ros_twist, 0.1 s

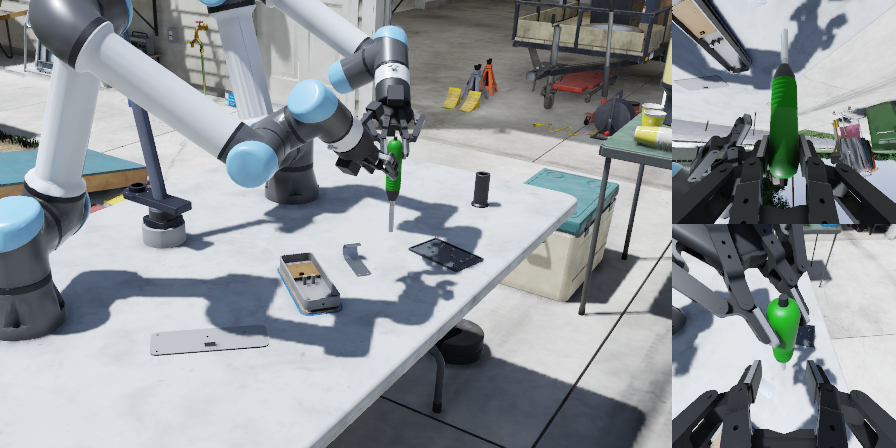R 512 119 257, 8 77 -64, 100 -9 1, 50. L 511 177 287, 44 -63 -64, 82 58 0, 32. Camera 1243 -1134 758, -51 76 -40, 83 56 2

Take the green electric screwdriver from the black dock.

right_twist: {linear: {x: 0.004, y: 0.053, z: -0.050}, angular: {x: 0.04, y: 0.03, z: 0.01}}
right_gripper: {position: 0.050}
left_twist: {linear: {x: 0.000, y: 0.000, z: 0.000}, angular: {x: 0.00, y: 0.00, z: 0.00}}
left_gripper: {position: 0.022}
